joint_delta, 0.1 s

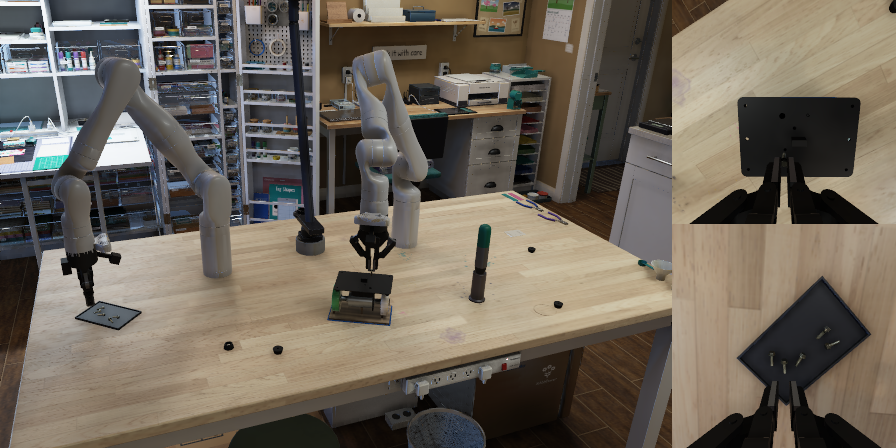R joints -73 34 -5 113 5 33 159, 203 -703 61, 0 1 -100, 100 8 0, 11. L joints 59 34 33 94 -21 58 10, 437 35 154, 0 0 -100, -48 -88 0, 6. Camera 1773 -579 891, -86 33 -39, 35 94 1

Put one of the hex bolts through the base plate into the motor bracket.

R499508500509505478499500 L500500500500500500500494
